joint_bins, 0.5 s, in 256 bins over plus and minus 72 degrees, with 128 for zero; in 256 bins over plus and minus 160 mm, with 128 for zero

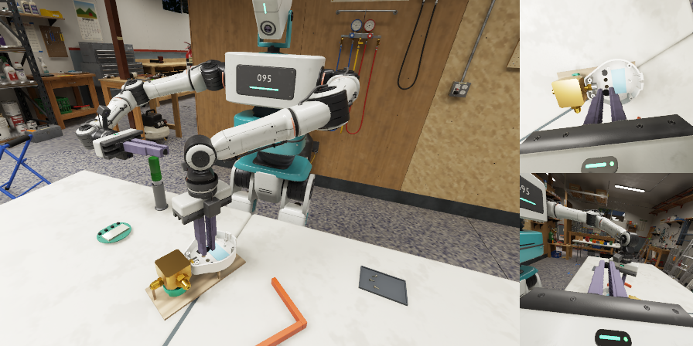R joints 59 64 -76 85 -7 70 -106, 461 -171 288, 0 100 1, 100 0 0, 10. L joints 88 2 -108 57 -81 73 -60, 545 9 89, 0 0 -100, -91 40 0, 14. Torso joints 381. Base. Camera 933 280 540, -84 -30 -45, -36 93 4

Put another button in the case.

128 128 128 128 128 128 128 16 128 128 128 127 128 128 127 24 128 128 128 128
